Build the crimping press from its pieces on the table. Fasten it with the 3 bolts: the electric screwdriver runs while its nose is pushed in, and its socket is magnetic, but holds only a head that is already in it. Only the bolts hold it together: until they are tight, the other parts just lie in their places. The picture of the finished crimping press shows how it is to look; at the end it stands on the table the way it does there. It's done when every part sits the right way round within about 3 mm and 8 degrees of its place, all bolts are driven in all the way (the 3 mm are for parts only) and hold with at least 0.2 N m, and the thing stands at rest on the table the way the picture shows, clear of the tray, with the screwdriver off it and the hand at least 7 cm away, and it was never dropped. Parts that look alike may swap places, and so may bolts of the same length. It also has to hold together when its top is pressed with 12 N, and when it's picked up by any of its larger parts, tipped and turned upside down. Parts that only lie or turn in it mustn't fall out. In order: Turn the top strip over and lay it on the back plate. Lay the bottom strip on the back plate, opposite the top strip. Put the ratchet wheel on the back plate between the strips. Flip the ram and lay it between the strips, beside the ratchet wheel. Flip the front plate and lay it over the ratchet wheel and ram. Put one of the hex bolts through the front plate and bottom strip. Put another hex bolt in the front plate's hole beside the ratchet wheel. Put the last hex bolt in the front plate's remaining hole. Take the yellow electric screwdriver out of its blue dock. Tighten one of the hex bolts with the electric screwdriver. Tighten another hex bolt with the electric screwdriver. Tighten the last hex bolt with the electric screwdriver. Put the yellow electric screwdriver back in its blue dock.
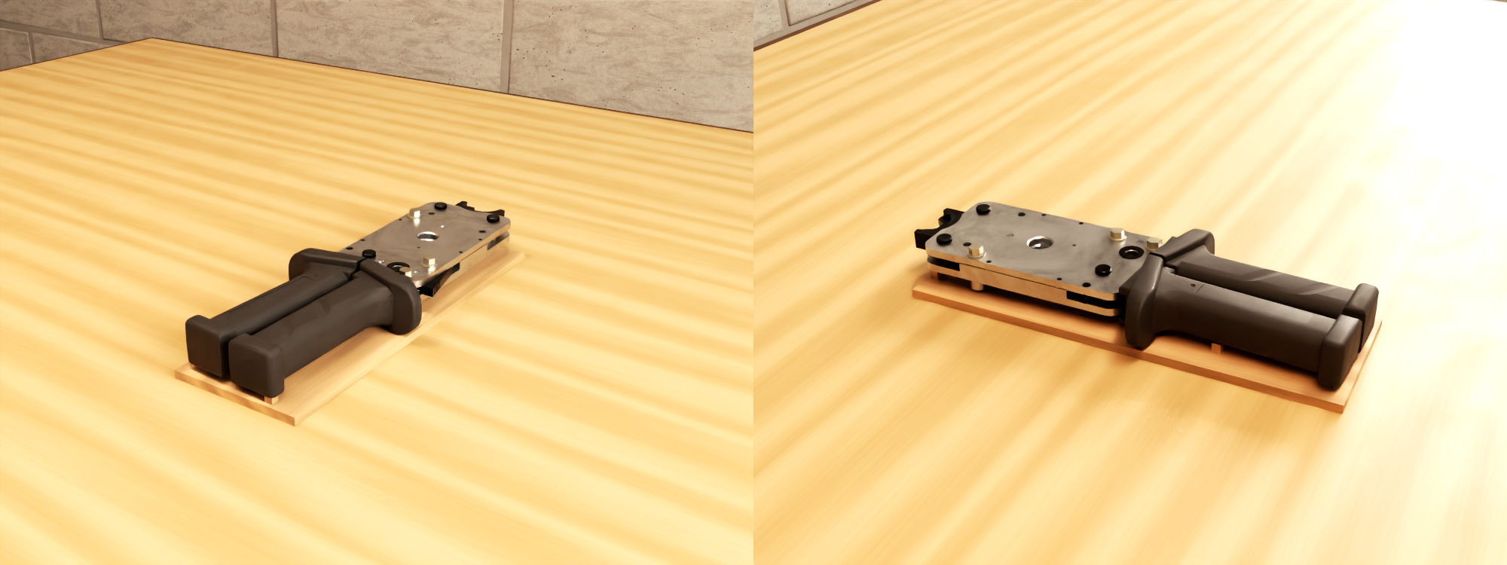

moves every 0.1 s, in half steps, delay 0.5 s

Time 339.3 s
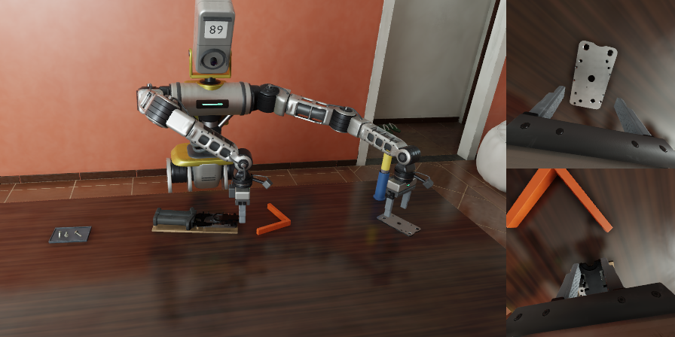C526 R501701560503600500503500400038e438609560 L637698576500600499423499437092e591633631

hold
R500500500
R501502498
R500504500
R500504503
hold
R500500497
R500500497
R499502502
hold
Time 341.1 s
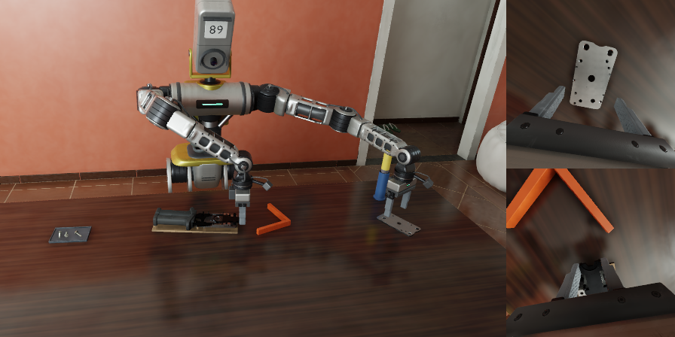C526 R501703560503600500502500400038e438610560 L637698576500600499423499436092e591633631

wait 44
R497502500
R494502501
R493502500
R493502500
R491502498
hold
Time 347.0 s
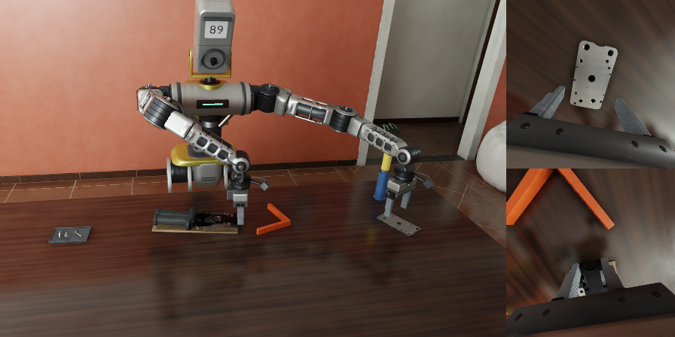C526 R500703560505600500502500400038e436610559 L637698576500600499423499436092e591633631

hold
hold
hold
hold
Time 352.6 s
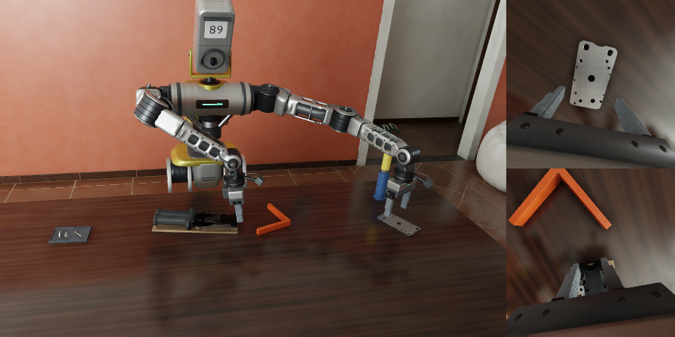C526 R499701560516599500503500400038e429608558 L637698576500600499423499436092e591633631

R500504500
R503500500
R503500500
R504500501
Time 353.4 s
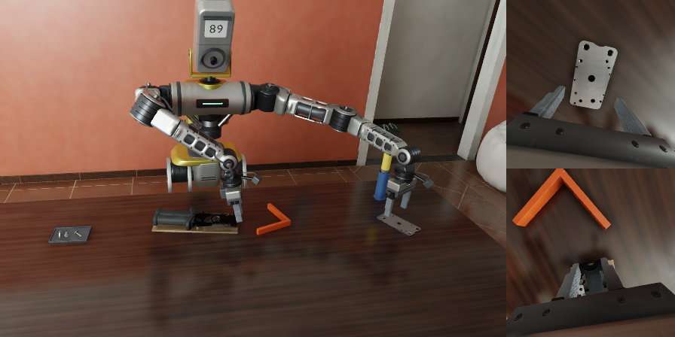C526 R499700560521598500502500400038e427607557 L637698576500600499423499436092e591633631

R502494501500500513500
R502496501498500509500
hold
hold
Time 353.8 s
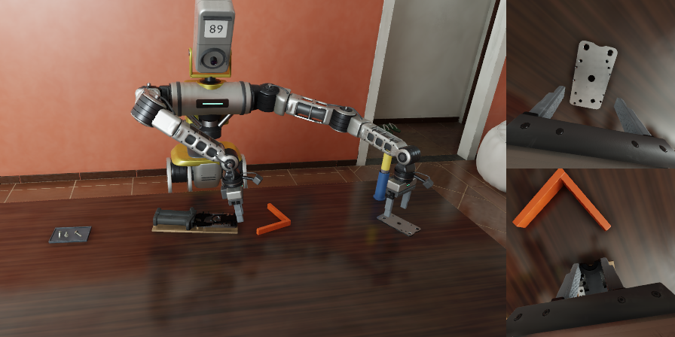C526 R500700560521598500503500400038e428608557 L637698576500600499423499437092e591633631

hold
hold
hold
hold
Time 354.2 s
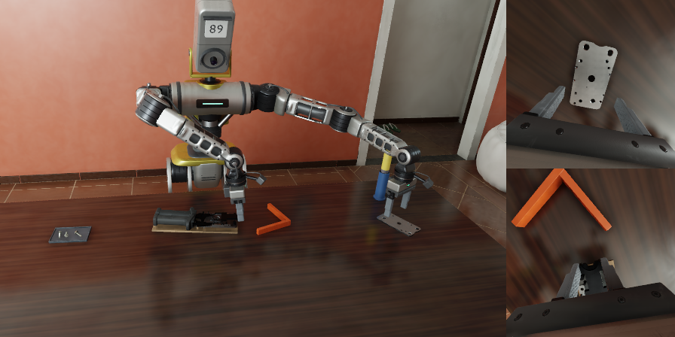C526 R500700560514599500503500400038e431607558 L637698576500600499423499436092e591633631

hold
R500498500
R500494500
R503492500500500503500
R506504499501500508500
R507516498500500510500
R506514499500500507500
hold
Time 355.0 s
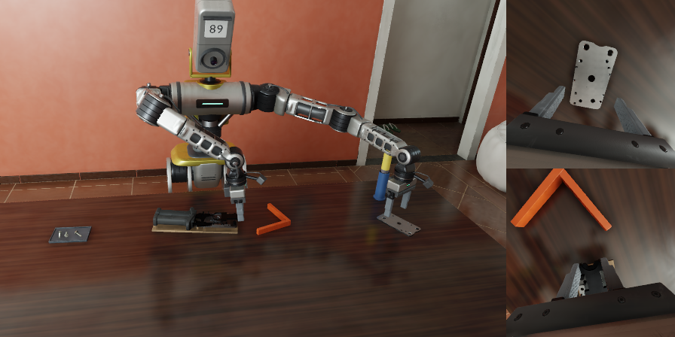C526 R500700560514599500502499400038e431607558 L637698576500600499423499436092e591633631

hold
hold
hold
hold
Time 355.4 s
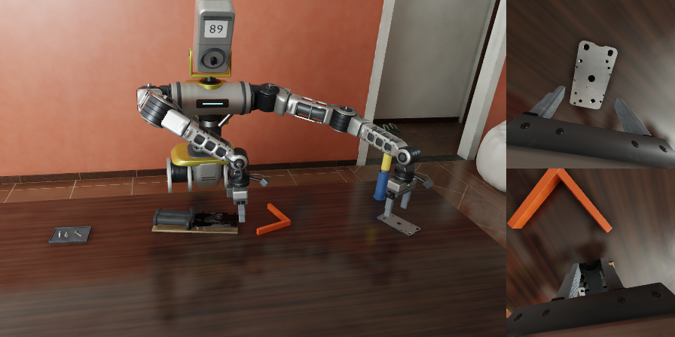C526 R501701560509600500502500400038e434608559 L637698576500600499423499436092e591633631

hold
R500500500
hold
R498502499
R498504496
R498504499
R499502504
R500502503
R500502497
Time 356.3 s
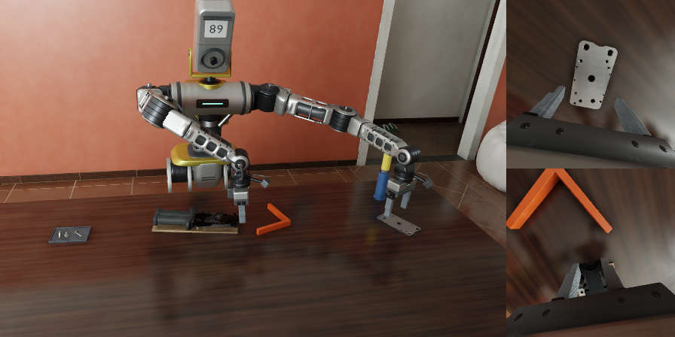C526 R501701560508600500502500400038e435609559 L637698576500600499423499436092e591633631

R500502500
R500504503
R500506500
R500504497
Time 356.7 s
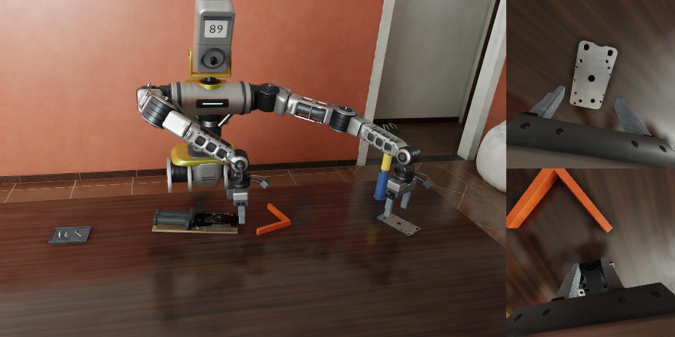C526 R501702560508600500503500400038e435609559 L637698576500600499423499436092e591633631

R501504498
R500506500
hold
hold
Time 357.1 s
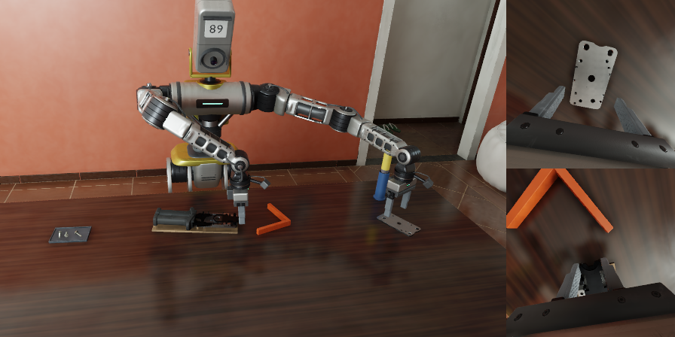C526 R501703560508600500502500400038e435610559 L637698576500600499423499436092e591633631

hold
hold
hold
hold
hold
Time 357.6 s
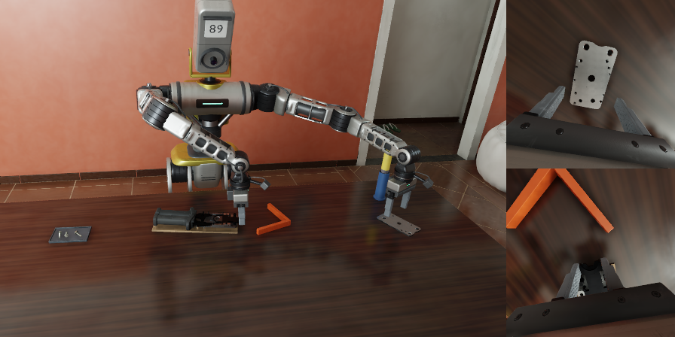C526 R501703560508600500502500400038e436611559 L637698576500600499423499436092e591633631

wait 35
R497504500
R496504499
R493504500
R491504498
R491504498
R491504498
hold
R494502498500500500500
R494502498500500500500
R496502499500500497500
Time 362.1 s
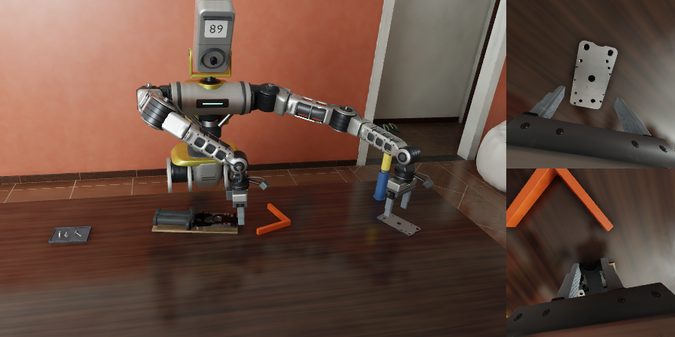C526 R500703560509600500502500400038e434610558 L637698576500600499423499436092e591633631

hold
R496502499500500497500
hold
hold
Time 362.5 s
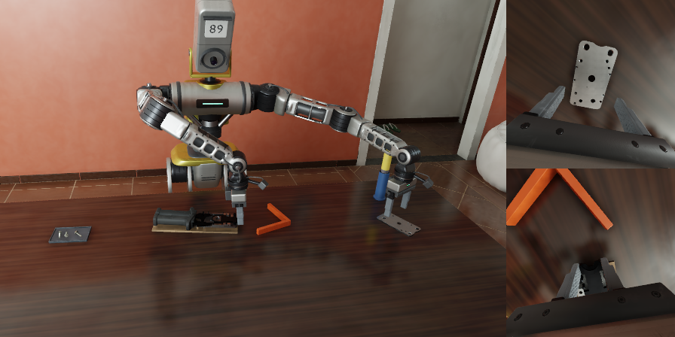C526 R500703560509600500502500400038e434610558 L637698576500600499423499436092e591633631

R497502500500500500500
Re502494501
hold
hold
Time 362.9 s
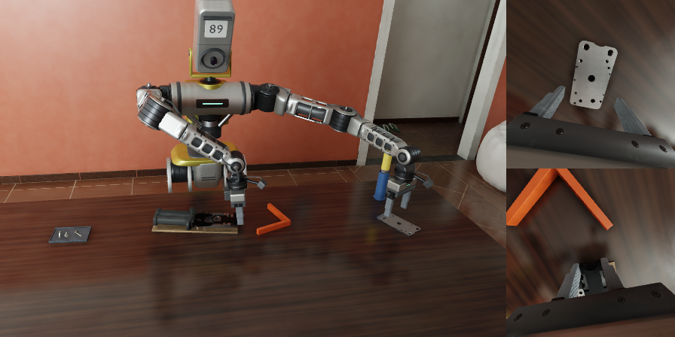C526 R500703560512599500502500400038e432610558 L637698576500600499423499436092e591633631

hold
hold
hold
hold
hold
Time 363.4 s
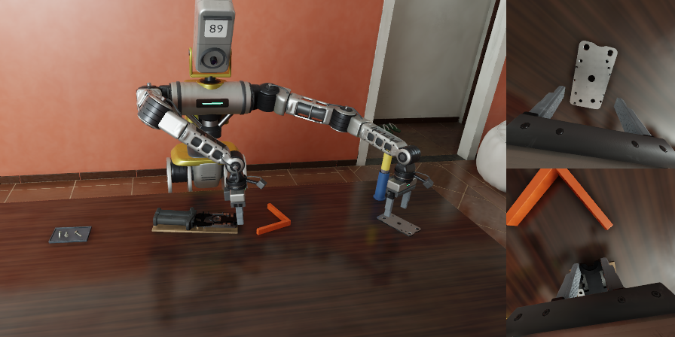C526 R500703560512599500503500400038e432609558 L637698576500600499423499436092e591633631

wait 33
R497502498500500500514
R497502498500500500508
R498500499
hold
hold
hold
hold
hold
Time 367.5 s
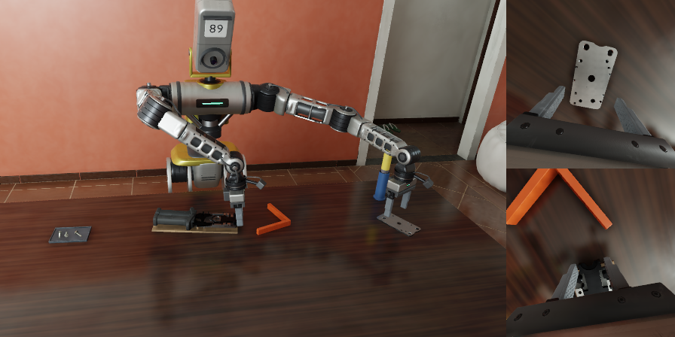C526 R499703559512599500503500400046e432609558 L637698576500600499423499437092e591633631

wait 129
L500502500
R500488500 L503516500
R500476500 L506532499
R500464500 L506542499
R499458502 L504542498500498500500
R499448502 L503536500
R502440501e488462509 L503526500
R502446501 L502514501
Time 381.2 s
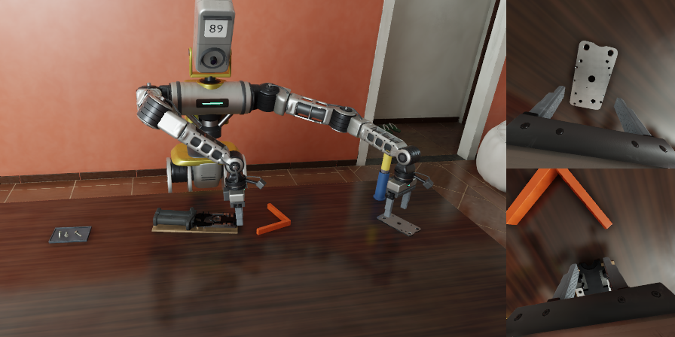C526 R499702560512599500503500400046e432609558 L637699576500600499423499436092e591633630

R499460502
R498480499
hold
hold
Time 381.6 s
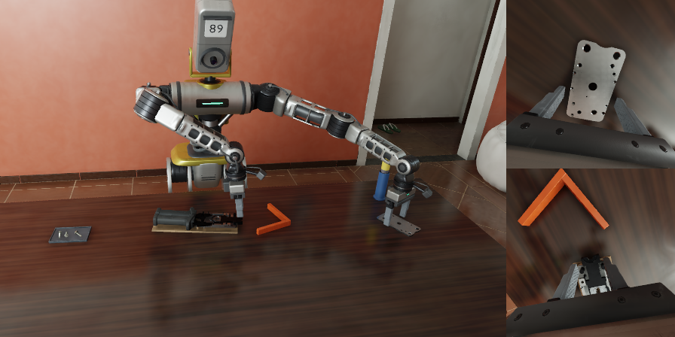C526 R499693560513599500503500400046e429604558 L638708575499600500423499436092e588637626

R503500500 L500504500500502500460
L500504500500502500460
L500504500499500502460
L500504503499500502490
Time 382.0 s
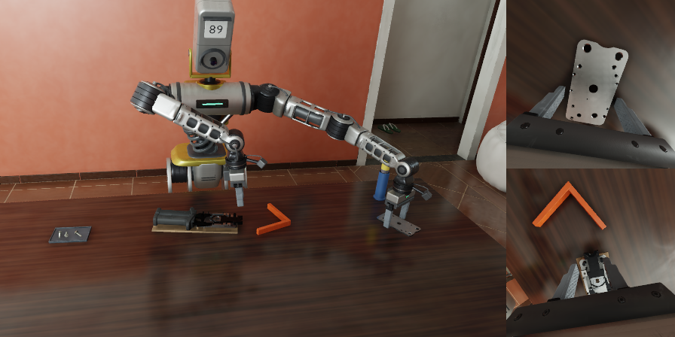C526 R499684560513599500503500400046e427599560 L638709576500600500423500436091e588638625

L500504503500500500490
L500504503500500500490
hold
hold
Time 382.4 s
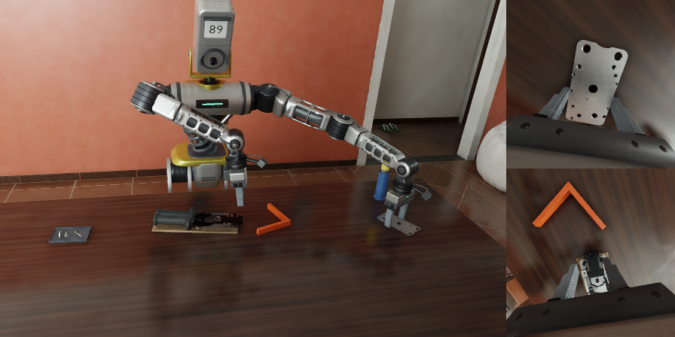C526 R499684560512599500503500400046e427599560 L638709575500600500423500436075e588638625

hold
hold
hold
hold
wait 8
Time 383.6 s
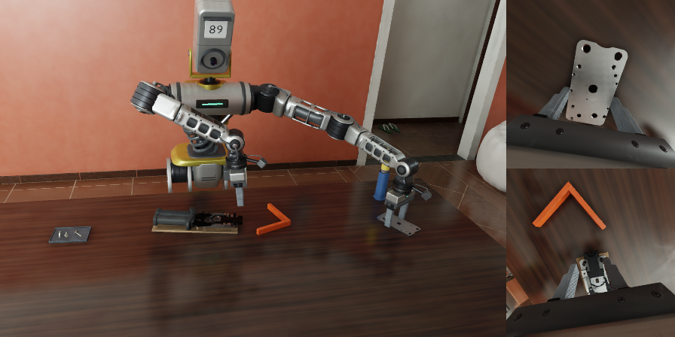C526 R499684560512599500503500400046e427599560 L638709575500600500423500436075e588638625

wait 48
R501500498500500500540 L500502503
R509496492503502490540 L500488503
R519490482507504478531 L500470503499502504500
R522484474510506470500 L492448497496510512500
R523482470512506467500 L482434494493518520500
R524480468512506467500 L471434488489522524500
R524480465512506467500e458538489 L461442486488524526500
R522480464514506465500 L448452479487526528500
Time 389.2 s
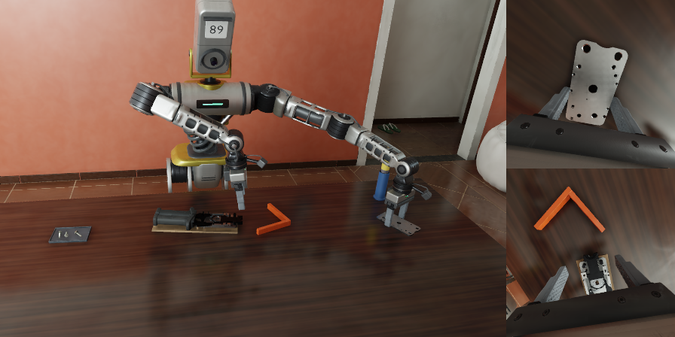C526 R501684559517598502502501400094e426599559 L638708576499600500423500436075e589638626

R519480464514504465500 L440458477485524526500
R519480464515504466500 L435466476484522525500
R522476467514506468500 L434472478484522525500
R522476467515506466500 L432478474484524525500
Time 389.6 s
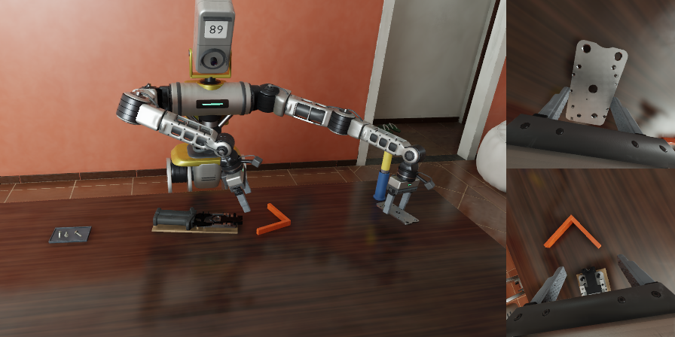C526 R506680552540591509499510401094e417606556 L634695574484599495416484448075e589634626

R521478466515504466500 L432480471482524524500
R521480466515504466500e495556504 L432482471479522524500
R521478466515504466500 L433482472478520523500e501510506
R524476465515502466500 L435482473478518523500
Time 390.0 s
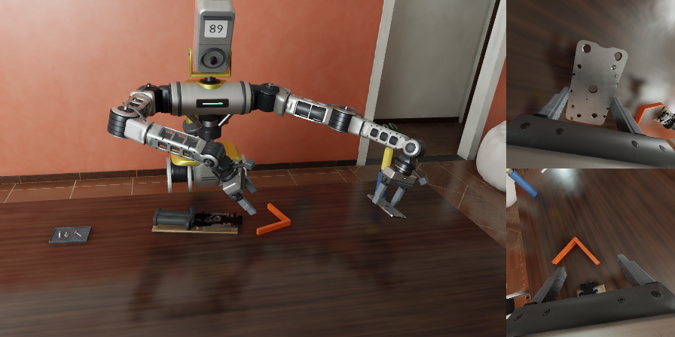C526 R511675544562577516499522402094e409617554 L621687569464593489414463466075e590632627

R526476465515502466500 L434482471476518525500
R531480468517502468500 L434486471476518525500
R535478474517502468500 L436488472475518524500
R539482484517502468500e550558517 L436488472473516522500
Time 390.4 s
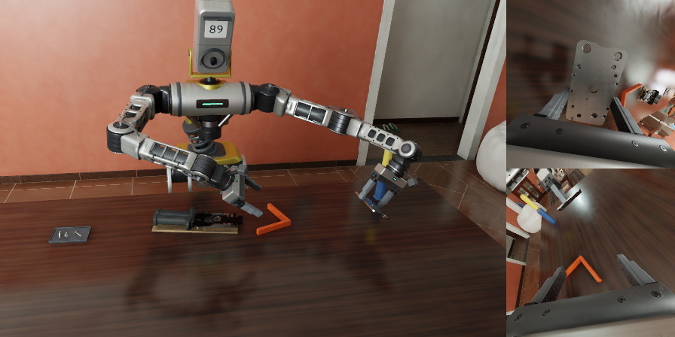C526 R515671537579557522503532405094e407629555 L606684563446583484418444488075e590635628

R542486491516502469500 L433488472473516522500e496520499
R538494499512502477500e550546523 L433488472473514522500
R532498507508502486500 L435488473472514521500
R520504507 L434488475470512520500
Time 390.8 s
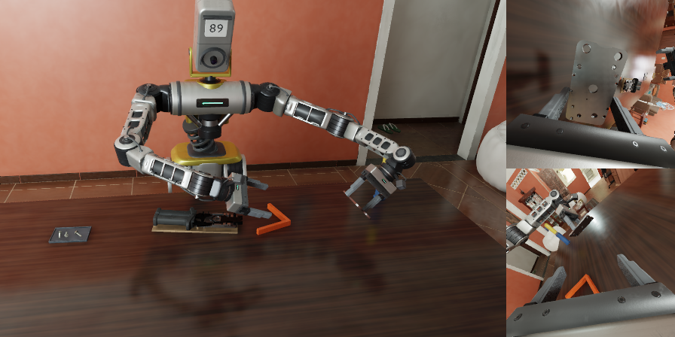C526 R521666530590534526511542410094e412641557 L592681557430569479429431509075e589638628

R508500503500500497500 L434488475470510520500
L434486475470510523500
L435486473470510523500
L436488472469508522500
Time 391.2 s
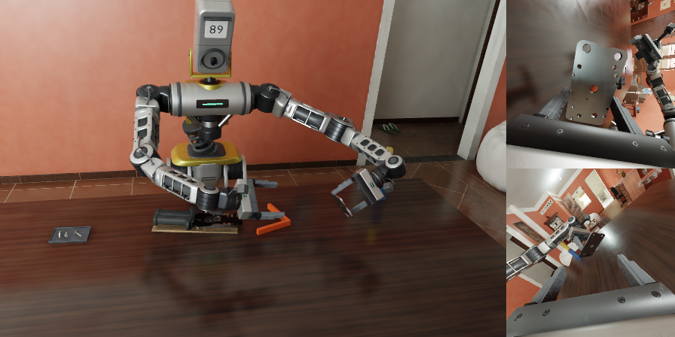C526 R530663529595513528519549415094e423651561 L578679551418552476443424531075e588642627

L438488473467506520500
L436486475469504522500e480528490
L435484476469504522500
L437482478467502520500e465542486
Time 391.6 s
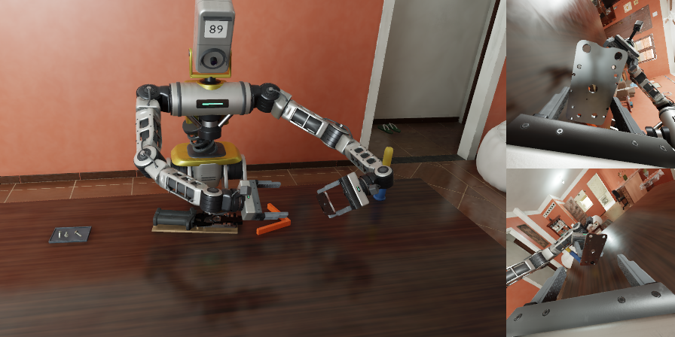C526 R531664529595511528520549415094e425653562 L564676546409533473458426552075e585649626

L438480476467500520500
L445480476471500518500
L453482480475500516500e463536482
L471488488486498509500
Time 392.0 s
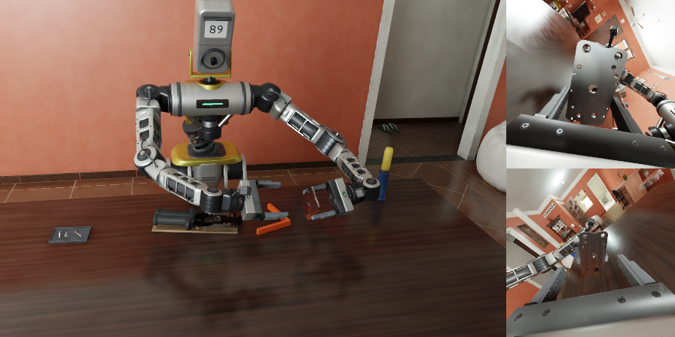C526 R531664529595511528520549415094e425653562 L550674540405512472471435570075e581655623

hold
L500496500499500502500
R500500500
hold
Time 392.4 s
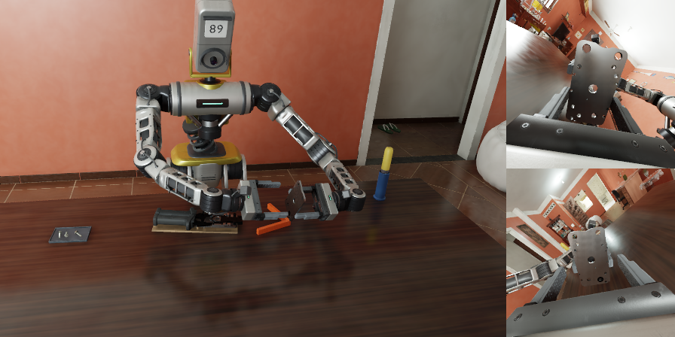C526 R531664529595511528520549415094e425653562 L538670535404492472480449583075e573663620

hold
hold
hold
hold
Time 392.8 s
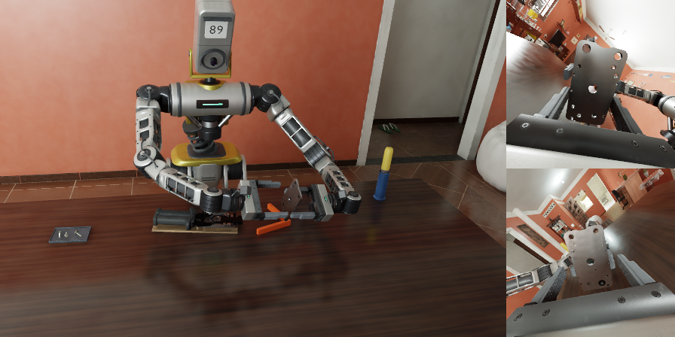C526 R531664529595511528520549415094e425653562 L536669534405488472481452585075e570667619

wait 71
R502500501
R510498503
R521498506499500502500
R524500508
R521502508
R516504505
R514502505
R508500503
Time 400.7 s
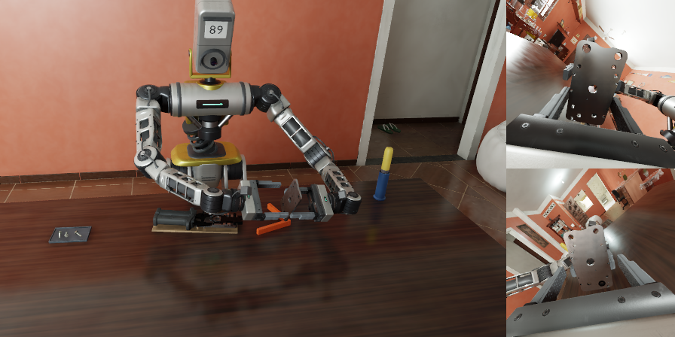C526 R532664530595511528520549415094e426653562 L535669534405488472481452585075e570667619

hold
R500500500500500500460
R500500500500500500460
R500500500500500500460
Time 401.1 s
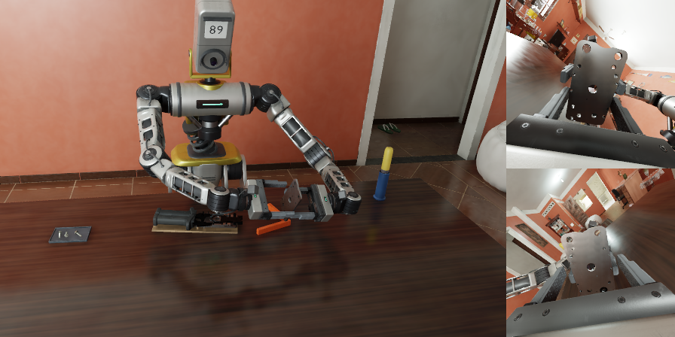C526 R537664531595512528519548415094e430652563 L536669534405488472481452585075e570667619

R500500500500500500490
R500500500500500500490
R500500500500500500490
hold
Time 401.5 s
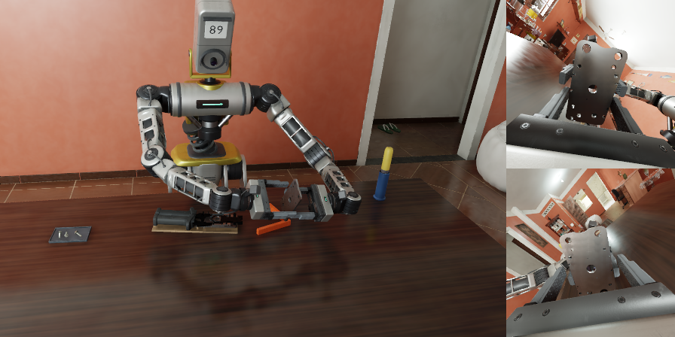C526 R538664531595512528519548415090e431652563 L536669534405488472481452585075e570667619

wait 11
L500498500500500500517
hold
hold
R502494501
hold
hold
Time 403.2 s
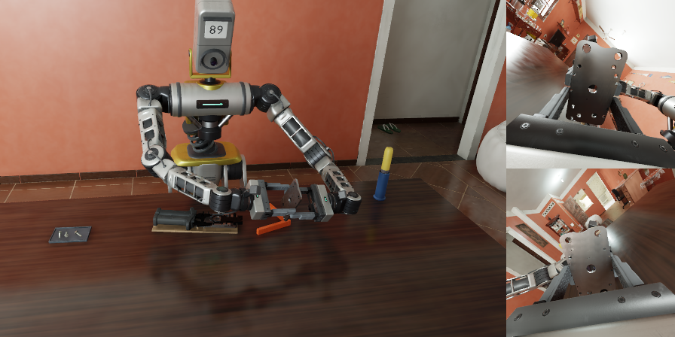C526 R538664531595512528519548415075e431652563 L536669534405488472481451585075e570667619

hold
hold
hold
hold
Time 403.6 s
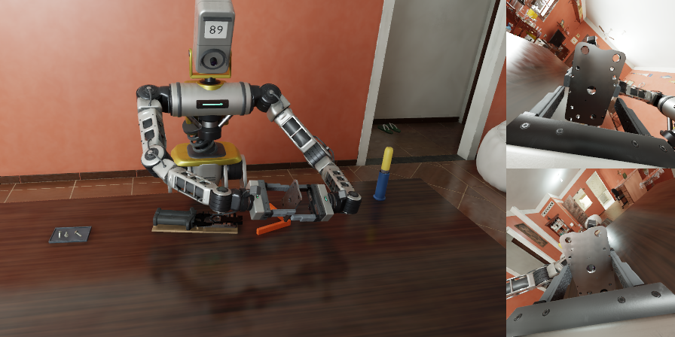C526 R538664531595512528519548415075e431652563 L536669534405488472481452585092e570667619

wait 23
R496498499500500500500 L503500502
R482498497496500505500 L514502505
R466498492494500511500 L526502509
R454502491489500522500 L536502512
R450508493486498529500e448456476 L543504512
R450512497485498534500 L552506514
R450516500484498535500 L556508515
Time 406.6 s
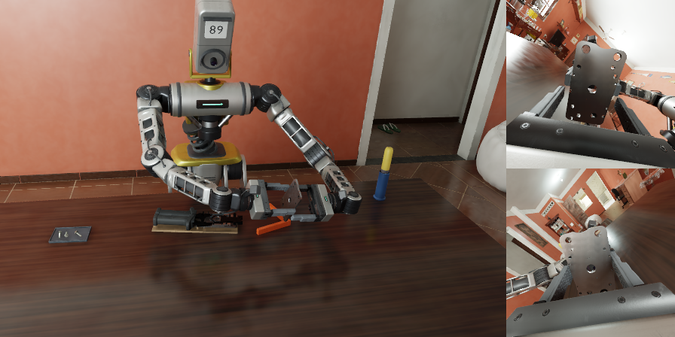C526 R537664531595513528519548415075e431652563 L536669534405488472481451585092e570667619

R450520503484496535500 L548506513
R450520503484496535500 L533502510
R450524507485496536500 L516502505
R452524511486496535500 L506500502
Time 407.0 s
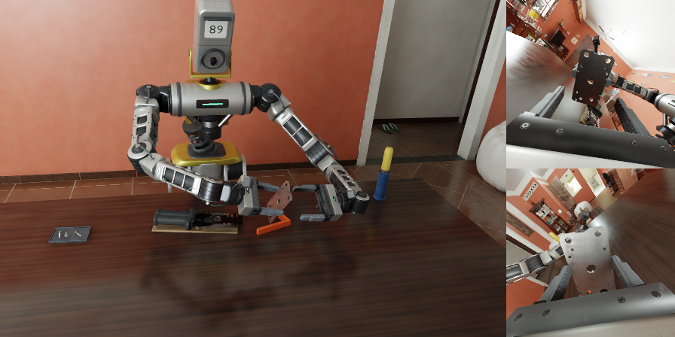C526 R528666530591532526511543410075e421647559 L544670536405488472481452585092e572665619

R453526512486494535500
R454526511484494535500
R455526514484494535500e495454496
R454526515486496535500 Le500500500
